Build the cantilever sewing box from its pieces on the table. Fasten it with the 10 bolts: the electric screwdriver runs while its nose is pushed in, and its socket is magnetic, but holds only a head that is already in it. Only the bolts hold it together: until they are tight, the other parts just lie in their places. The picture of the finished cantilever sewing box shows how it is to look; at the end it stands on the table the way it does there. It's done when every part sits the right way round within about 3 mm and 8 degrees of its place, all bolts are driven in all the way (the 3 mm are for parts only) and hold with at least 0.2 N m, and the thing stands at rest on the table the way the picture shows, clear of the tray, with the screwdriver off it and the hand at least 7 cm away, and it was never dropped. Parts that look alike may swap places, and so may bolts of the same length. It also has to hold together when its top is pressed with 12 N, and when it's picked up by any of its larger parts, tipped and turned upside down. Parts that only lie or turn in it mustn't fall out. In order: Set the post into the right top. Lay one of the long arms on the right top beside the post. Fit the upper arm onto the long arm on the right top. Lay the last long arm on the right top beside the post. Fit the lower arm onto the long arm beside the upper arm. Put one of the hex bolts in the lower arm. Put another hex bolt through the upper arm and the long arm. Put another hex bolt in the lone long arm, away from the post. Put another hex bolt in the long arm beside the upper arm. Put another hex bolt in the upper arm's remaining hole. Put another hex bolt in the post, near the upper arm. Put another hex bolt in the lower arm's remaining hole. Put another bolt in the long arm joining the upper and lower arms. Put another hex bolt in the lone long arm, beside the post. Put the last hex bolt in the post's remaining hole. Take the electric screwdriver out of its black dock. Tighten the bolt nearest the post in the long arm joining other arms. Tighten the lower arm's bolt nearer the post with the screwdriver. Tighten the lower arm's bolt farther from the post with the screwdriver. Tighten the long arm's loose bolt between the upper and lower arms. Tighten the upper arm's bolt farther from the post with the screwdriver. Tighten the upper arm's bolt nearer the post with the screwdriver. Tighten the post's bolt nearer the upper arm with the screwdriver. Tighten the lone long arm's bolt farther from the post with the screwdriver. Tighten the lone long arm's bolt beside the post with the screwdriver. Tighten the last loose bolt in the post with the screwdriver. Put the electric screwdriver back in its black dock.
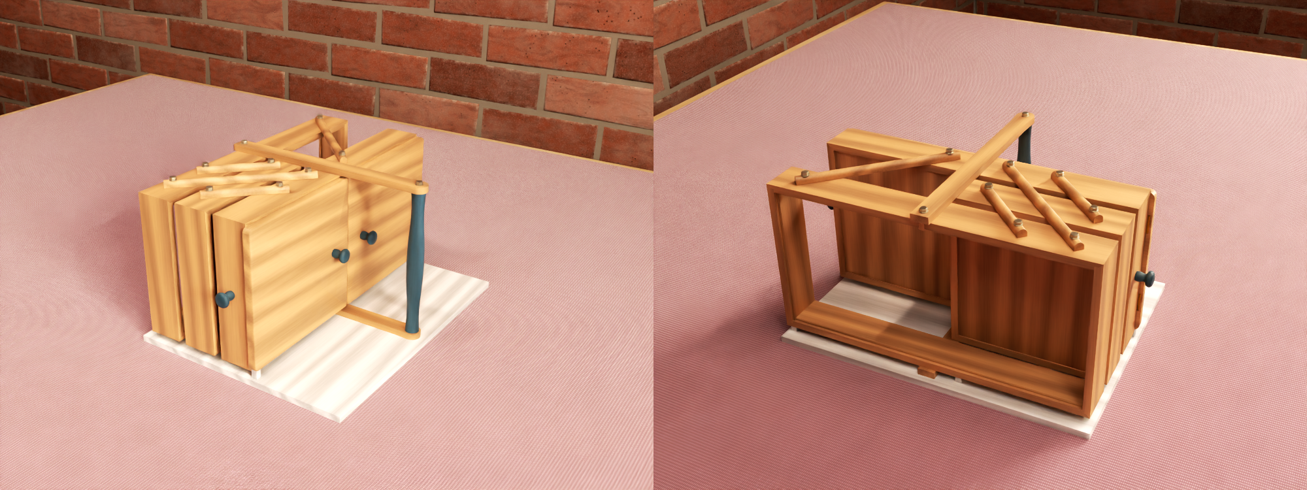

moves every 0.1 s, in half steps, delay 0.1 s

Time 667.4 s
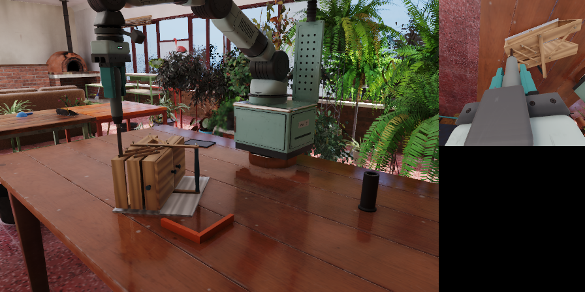C515 R434521453499600501529499596035e494456507

hold
hold
hold
hold
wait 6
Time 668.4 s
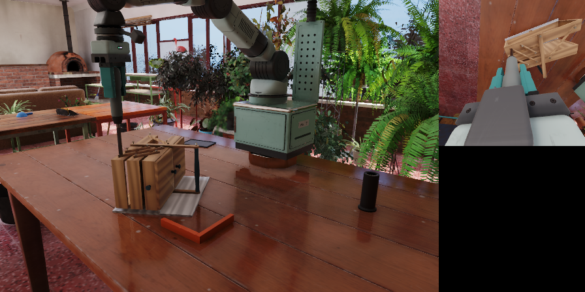C515 R434521453499600501529499596035e494456507

hold
hold
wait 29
R500506500500498500500
R500502500500490500500
